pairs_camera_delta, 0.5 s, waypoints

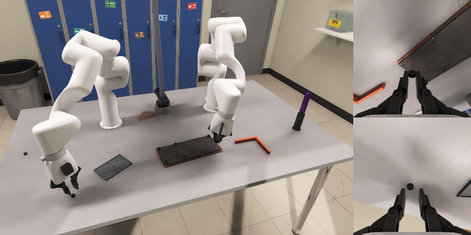R -423 275 980, 17 89 43, 59 -44 68, 28. L 205 99 1218, -12 76 64, -95 -27 15, 16. Camera 816, 2 -84 -54

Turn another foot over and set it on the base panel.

R: position x=-3 y=+10 z=+4 rotation rx=-0.6 ry=-0.6 rz=+0.9 | L: position x=+12 y=+26 z=+18 rotation rx=+4.0 ry=+5.9 rz=-7.0 grip=-6
